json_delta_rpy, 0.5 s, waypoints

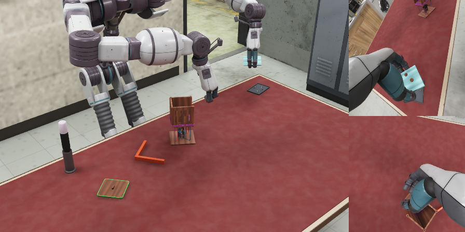R 622 67 256, -50 37 -79, 76 -26 -60, 31, tips 21 32 153, 34 84 154, 9 84 154. L 422 572 186, -9 20 -98, -71 68 21, 72, tips 22 -8 153, 34 -101 154, 9 -101 154. Base. Camera 1909 -1137 1180, -67 53 -51, 63 78 -2

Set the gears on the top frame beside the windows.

{"right": {"position": {"x": 11.1, "y": 37.9, "z": -11.7}, "rotation": {"roll": 8.6, "pitch": 9.7, "yaw": 2.8}, "thumb": {"thumb_x": 0.1, "thumb_y": 0.3, "thumb_z": 0.0}, "index": {"index_x": 0.0, "index_y": 0.1, "index_z": 0.0}, "middle": {"middle_x": 0.0, "middle_y": 0.1, "middle_z": 0.0}}, "left": {"position": {"x": 37.3, "y": -118.2, "z": 23.8}, "rotation": {"roll": 4.1, "pitch": -3.7, "yaw": -32.6}, "grip": 0.48, "thumb": {"thumb_x": 0.1, "thumb_y": -16.0, "thumb_z": -0.4}, "index": {"index_x": -0.9, "index_y": 7.3, "index_z": -0.7}, "middle": {"middle_x": -0.3, "middle_y": 6.5, "middle_z": -1.2}}, "base": {"forward": 0.0, "left": 0.2, "turn_left": 0.0}}
